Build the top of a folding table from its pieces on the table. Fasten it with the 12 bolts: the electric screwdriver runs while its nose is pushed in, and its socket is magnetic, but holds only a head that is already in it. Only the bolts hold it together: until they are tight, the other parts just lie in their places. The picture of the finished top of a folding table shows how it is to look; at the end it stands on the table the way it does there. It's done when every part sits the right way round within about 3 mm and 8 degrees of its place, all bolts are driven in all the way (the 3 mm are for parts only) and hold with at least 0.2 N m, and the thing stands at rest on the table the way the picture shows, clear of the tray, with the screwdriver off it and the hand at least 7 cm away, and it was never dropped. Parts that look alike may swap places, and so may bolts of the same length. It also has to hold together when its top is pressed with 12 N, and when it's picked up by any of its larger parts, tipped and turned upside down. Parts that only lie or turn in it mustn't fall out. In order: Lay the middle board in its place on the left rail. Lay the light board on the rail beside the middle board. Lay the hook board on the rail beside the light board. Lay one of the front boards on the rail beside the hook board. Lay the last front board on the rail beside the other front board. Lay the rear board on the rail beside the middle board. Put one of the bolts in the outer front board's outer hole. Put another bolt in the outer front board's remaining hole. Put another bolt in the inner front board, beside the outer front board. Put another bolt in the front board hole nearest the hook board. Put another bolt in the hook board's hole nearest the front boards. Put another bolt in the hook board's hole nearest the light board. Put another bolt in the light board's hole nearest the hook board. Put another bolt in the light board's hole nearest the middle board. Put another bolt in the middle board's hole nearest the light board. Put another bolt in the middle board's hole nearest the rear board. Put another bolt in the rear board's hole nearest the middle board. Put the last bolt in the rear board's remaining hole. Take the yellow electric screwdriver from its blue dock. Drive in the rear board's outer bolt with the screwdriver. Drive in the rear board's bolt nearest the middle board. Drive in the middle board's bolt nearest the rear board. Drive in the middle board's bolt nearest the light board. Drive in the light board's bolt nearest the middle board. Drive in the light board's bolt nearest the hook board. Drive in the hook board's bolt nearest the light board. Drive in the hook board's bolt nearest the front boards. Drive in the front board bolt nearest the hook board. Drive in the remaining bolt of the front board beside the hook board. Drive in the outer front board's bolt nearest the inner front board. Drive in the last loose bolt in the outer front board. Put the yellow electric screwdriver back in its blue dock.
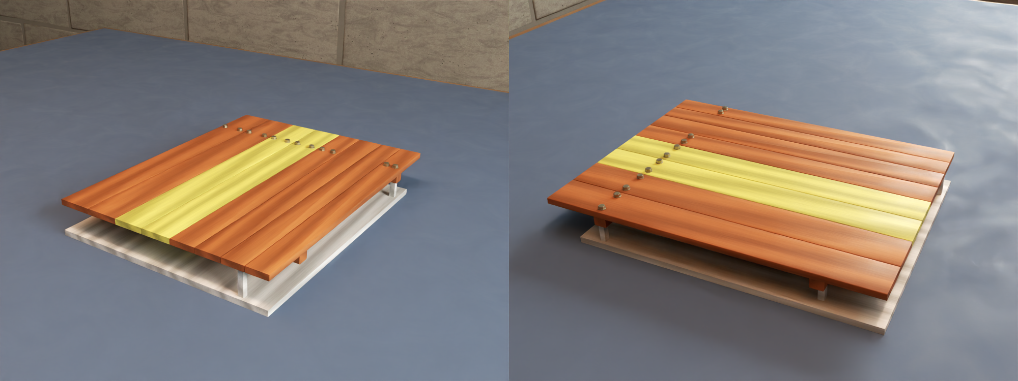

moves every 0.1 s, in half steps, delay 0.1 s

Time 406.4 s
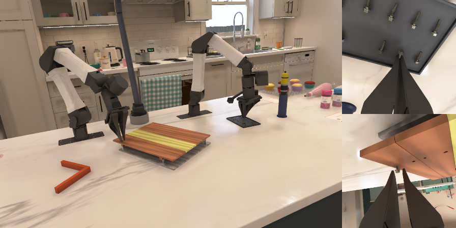C517 R448585466539568438588492546011 L587598538515598511453498588002

hold
hold
hold
hold
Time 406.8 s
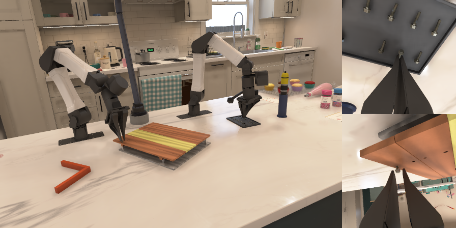C517 R448585466539568438588492546011 L587598538515598511453498588002

hold
hold
hold
hold
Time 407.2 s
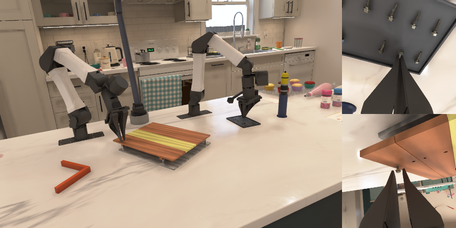C517 R448585466539568438588492546011 L587598538515598511453498588002

hold
hold
hold
hold
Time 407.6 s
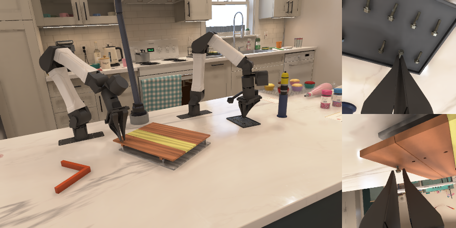C517 R448585466539568438588492546011 L587598538515598511453498588002

hold
hold
hold
hold
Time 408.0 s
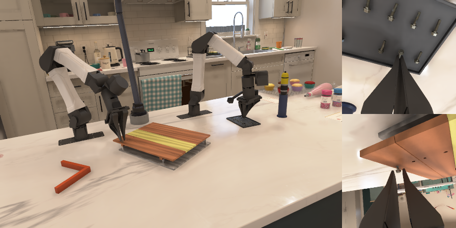C517 R448585466539568438588492546011 L587598538515598511453498588002

hold
hold
hold
hold
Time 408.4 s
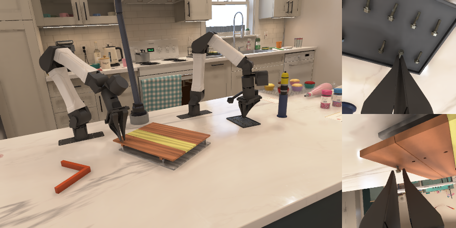C517 R448585466539568438588492546011 L587598538515598511453498588002

hold
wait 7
R500502500
R500492500 L500498500500500500500
R504480502499500497500 L502486501
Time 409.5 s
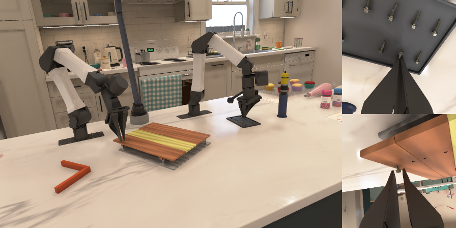C517 R448584466539568437588492546011 L587598538515598511453498588002

R509464504497496497500 L498476495497502501500
R518452508499492497500 L492470482495504502500
R537450515500482496500 L482476466491506507500
R555456523500470496500 L464488450488510514500
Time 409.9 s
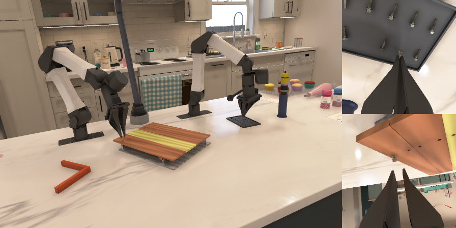C517 R450579467541567438587492549011 L586595537514599509454498589002

R572468534498458495500 L443496439484514522500
R587476547497448492500 L430502434483516525500
R594476556496442490500 L419504429481516529500
R592476560495442487500 L412504431483516530500
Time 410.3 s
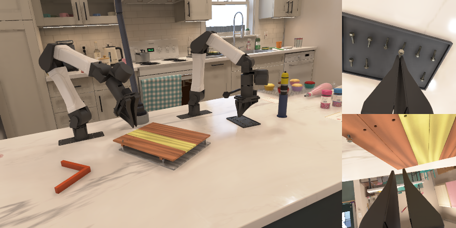C517 R463572473559564451571489570011 L576594526501600498462502593002

R592474564493442486500 L403498436484516532500
R591476568491442485500 L400492439488516534500
R584474574489444485500 L399488447489514537500
R576476577488444482500 L396486453491514537500
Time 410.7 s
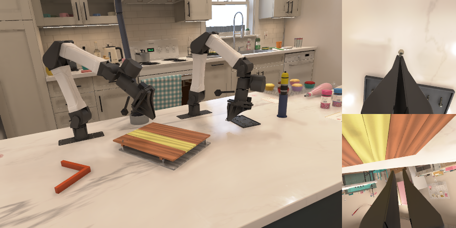C517 R482568485579556476537489592011 L558593512480597488472506596002

R567482569487452484500 L398480460494514536500
R559492555491462485500 L396478463495514537500
R551500539493474491500 L394474469499512539500
R542506524496484494503 L392472473499512539500
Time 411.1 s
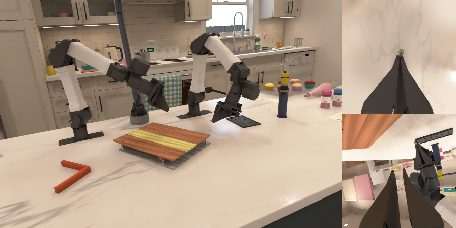C517 R495565498589546499504494600011 L538590503455588486480506598002

R531506513 L392468479503512540500
R521504507 L395466487505512541500
R514500504501500498500 L404466497508512538500
L417470502508510532500
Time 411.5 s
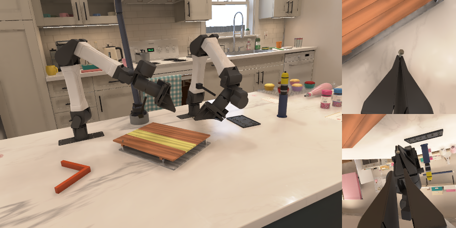C517 R501566501590544504497496600014 L516584499432573491488501599002

L438476504507506525500
L458484506508504518500
L478492506
hold
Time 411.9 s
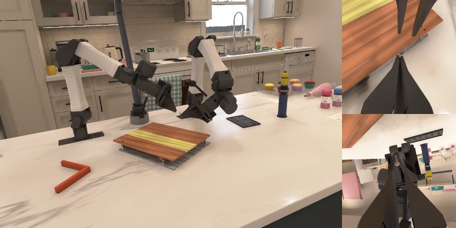C517 R501566501590544504497496600014 L504579499420560497493496600002

hold
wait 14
R504500500
R507502499
R510502502
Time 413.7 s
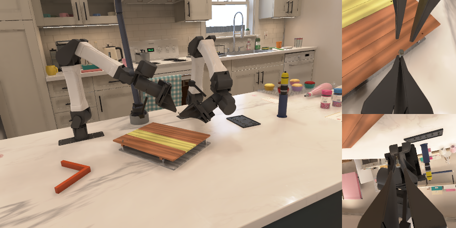C517 R502566501590544504497496600014 L503578499419559498494495600002

R516504504
R516506502
R516506502
R512502503
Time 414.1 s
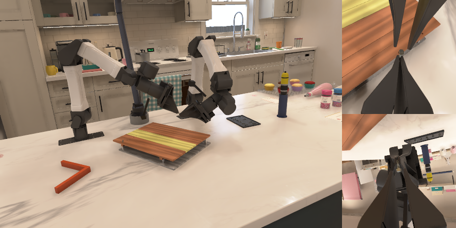C517 R504568502590544504497496600014 L503578499419559498494495600002

R510498502
hold
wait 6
R504498500
R502498501501500498497
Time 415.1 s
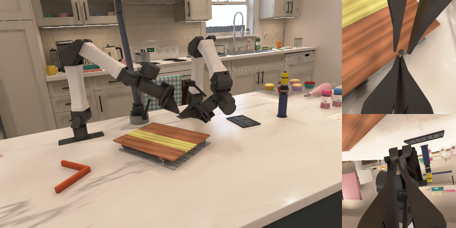C517 R504569501590544505497496600014 L503578499419559498494495600002

R500500504
R498502504500500500497
R498502499
R500502500502500501497
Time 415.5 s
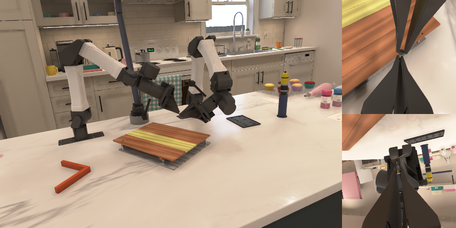C517 R505568501590543504497496600007 L503578499419559498494495600002

hold
hold
R498500504500500500507
hold
hold
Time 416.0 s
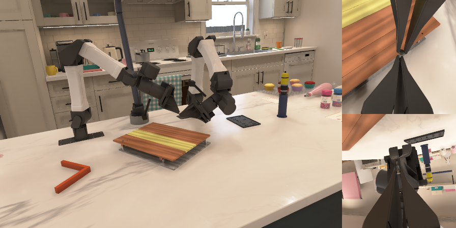C517 R505568502590543505497496600006 L503578499419559498494495600002

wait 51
L497500501501500503514
L497500501501500503507
hold
hold
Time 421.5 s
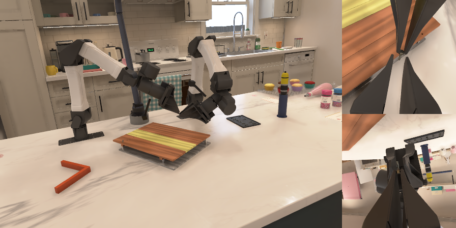C517 R505568502590543504497496600006 L503578499419559498494495600011

L499500502502500501500
R494496498 L508498501
R485492494 L517496501501500498500
R476492490504506502500 L532496500499500493500
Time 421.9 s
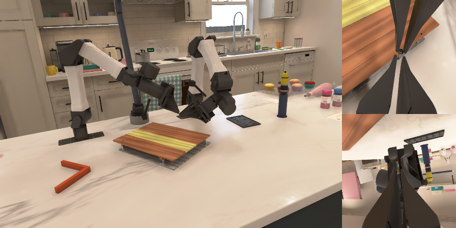C517 R504568501590543504497496600006 L504578499419559498494495600008

R465496479504516506500 L548498500497500486500
R451502467507526509500 L565508501497498475500
R438508457509534515500 L582518501495496465500
R428516448512542518500 L597530506494496456500
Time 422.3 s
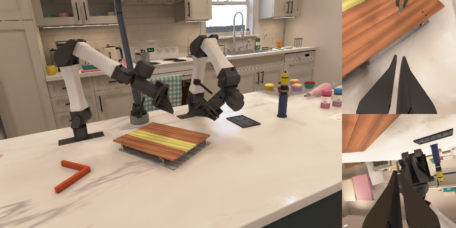C517 R496567496588547495510492599006 L514579499427568496492497600008

R424520444514548519500 L607538508497494451500
R414524441512554518500 L612540512499492450500
R409522443510554517500 L613532515501492451500
R404520449508554516500 L614524517503490451500
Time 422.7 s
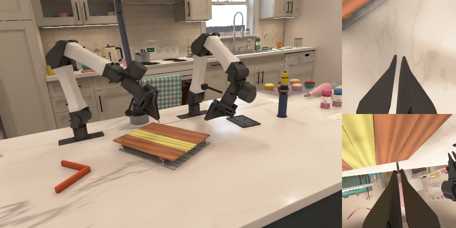C517 R481571485575559472544487589006 L535587502453588493487501599008

R404516456505554513500 L614516517505488452500
R404516460504552512500 L616508524507486453500
R410516462502546510500 L616500529510486454500
R425520467499538508500 L614494534511486457500
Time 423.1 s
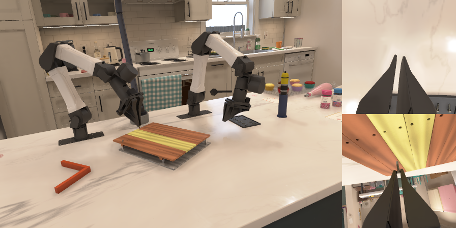C517 R462575477555567451573489567006 L557591506484599495479501598008

R442522474498526506500 L606494537511486459500
R462524482498516504500 L593498541511484463500
R478522486 L576506540510486470500
R492518492500502500500 L553518533508490480500
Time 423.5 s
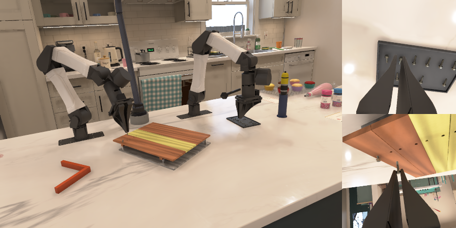C517 R452579472544569442584493554006 L577591514510599504469499595008

R500512496 L531526524506494490500
L515524511
L507520503
hold
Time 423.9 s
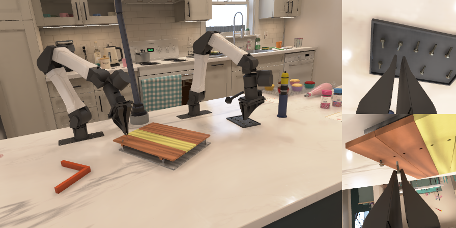C517 R452581472544568442584492554006 L583594518517598508465499594008

L501508503
hold
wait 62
L498506504502502501500
R498502499 L497510501502506501500
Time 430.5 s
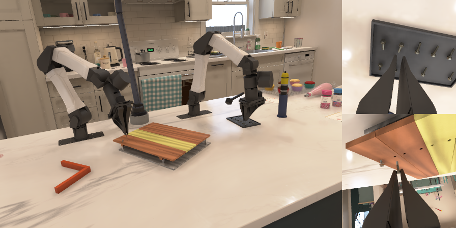C517 R452581472544568442584492554006 L583595517517598507466499594008

R498504499500500500500 L497512501500506500500
R499506497 L498516499500508500500
R499508497 L496516498502510501500
R501508498 L496514498
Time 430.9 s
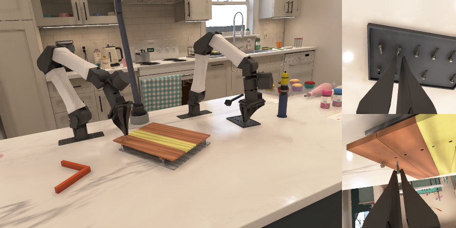C517 R451581471544568442584492554006 L582597517517598507470498595008

R501510498 L496512498500504500500
R501510498 L498512499
R500510500
R500508500
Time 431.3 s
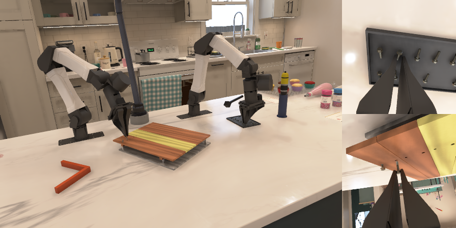C517 R452582471544568442584492554006 L582599517517598507472498596008

R498508499
R500508500
L498508499
R497510501
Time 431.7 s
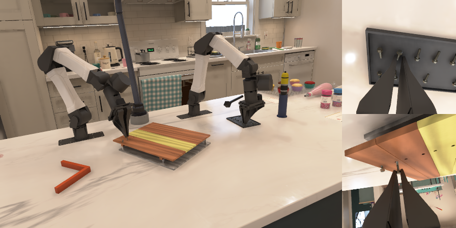C517 R452583471544568441584492554006 L582599517517598507472498596008

hold
hold
hold
R495512502
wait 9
R494508504 L498508499499502502497
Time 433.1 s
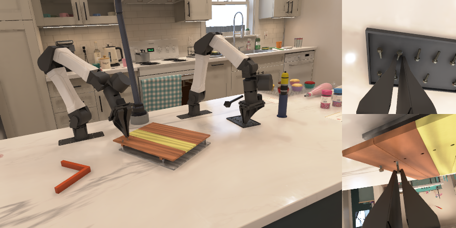C517 R452583471545567441584491554006 L582599517517598507472498596008

R496496505499500502500
R496484505498500499500
R500478506499500497500 L496508500502502501500
R502478505 L497508501502502501497
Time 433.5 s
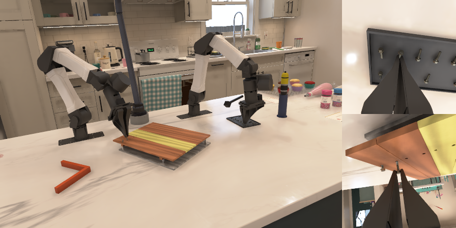C517 R452582471544567441584492554006 L582599517517598506472499596002

R502490501
R499500497500500500500
R500506496 L497508501502500501507
R498512495
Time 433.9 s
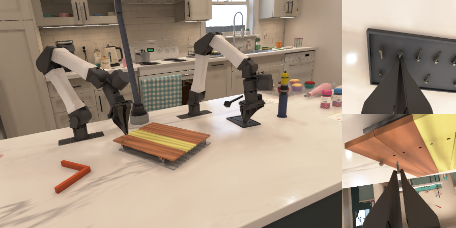C517 R452580472545567441584491554006 L582599517517598506472499596001

R496516494501500503500
R497514497
R499510497
R500508500
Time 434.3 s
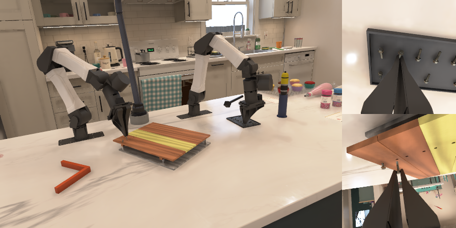C517 R451582471544567441584492554006 L582599517517598506472499596002

R500508500
R501508498
R501508498
R500510500
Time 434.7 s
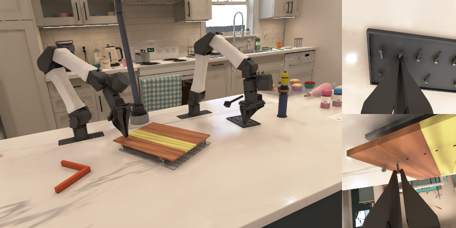C517 R451583471545567441584492554006 L582599517517598506472499596002

hold
hold
hold
hold
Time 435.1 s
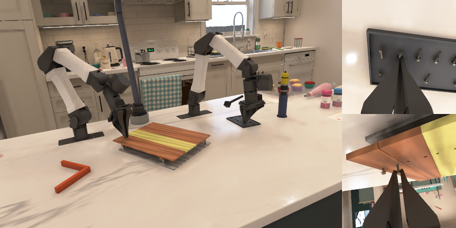C517 R452584471545567441584492554006 L582599517517598506472499596002

hold
hold
hold
hold
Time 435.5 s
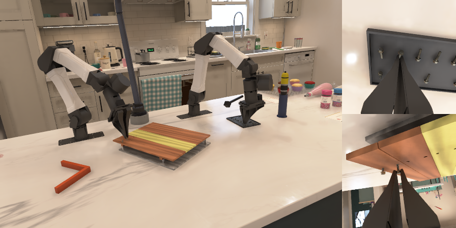C517 R452584471544567441584492554006 L582599517517598506472499596002

hold
hold
hold
hold
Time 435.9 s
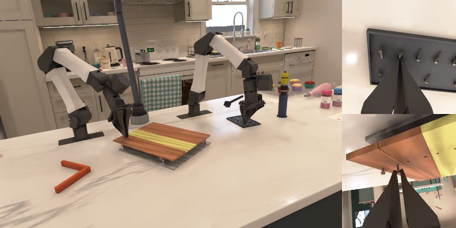C517 R452584471544567441584492554006 L582599517517598506472499596002

hold
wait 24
R502506501
R504506502
R502508501
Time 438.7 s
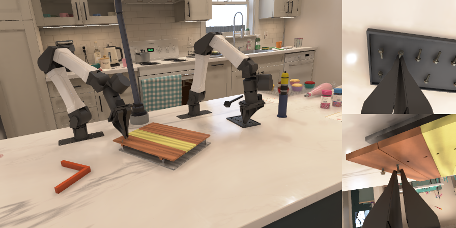C517 R452584471545567441584492554006 L582599517517598506472499596002

R500506500498500499500
hold
R500502500498500499514
R500504500500500500505
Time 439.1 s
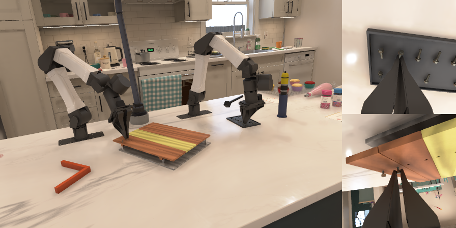C517 R452585471545567441584492554006 L582599517517598506472499596002

hold
R502502501
hold
hold
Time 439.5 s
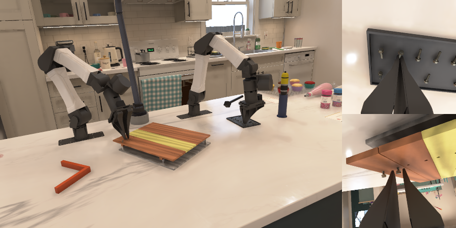C517 R452585471544567441584492554011 L582599517517598506472499596002

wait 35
R503494499 L499500502
R503484499498500499500 L499488502500500500500
R506468500499498497500 L493476495497502501500
R513454501499494497500 L488470488495504502500
R528448512500484496500 L474470478492504508500
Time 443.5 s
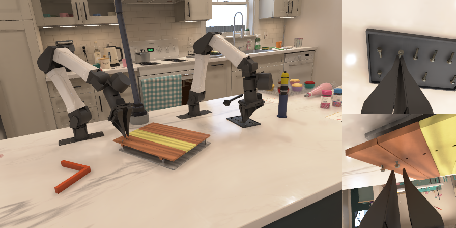C517 R452581471545567441583492555011 L581596517516599506473498596002

R542452518502476496500 L455478468490506513500
R561462530500464496500 L434490462488510523500
R582470538497454492500 L416500457489512532500
R588476549496448490500 L404504456489512537500
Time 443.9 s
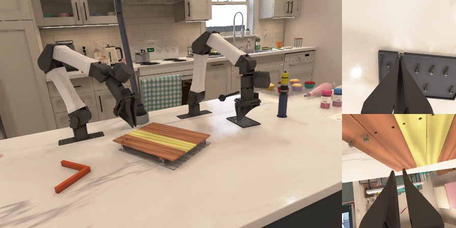C517 R462573475558565451571490570011 L571593511504600499478502598002

R589476557495446487500 L398504458491510537500
R586474564493444486500 L397498466491510537500
R584474568491444485500 L396492474492510540500
R578474567490446483500 L394486478496508542500
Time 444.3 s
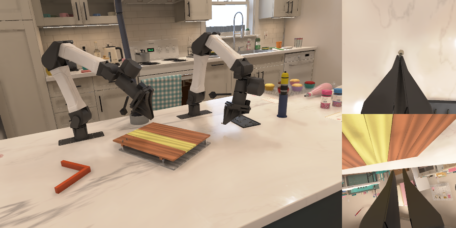C517 R480568486578557474539489591011 L551593502478597492485505599002

R573476565488448482500 L396482480498508542500
R567482558489456485500 L395478487499508543500
R562488550491464485500 L391472496501506544500
R553498535494476489500 L392468500503506545500
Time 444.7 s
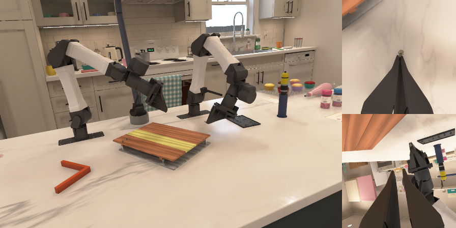C517 R493565498588547497506494600011 L531589498451587491490505599002

R545506521496486494503 L393466503507506546500
R534508512 L405464504508504544500
R524506506 L418464509510502539500
L435470510509502530500
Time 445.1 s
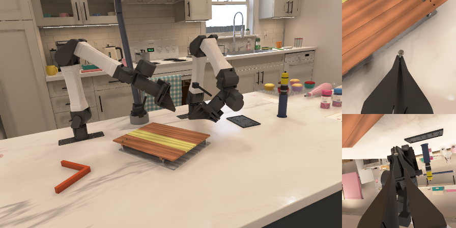C517 R501566502590544504498496600014 L511582499427568495493499600002

R508500501 L456480508507502520500
L474488504505500513500
hold
L495500502
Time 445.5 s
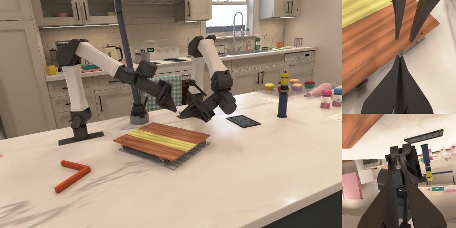C517 R502566502590544504498496600014 L503578499419559498494495600002

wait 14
R506498502
R508500501
R513500501501498498500
R516498504
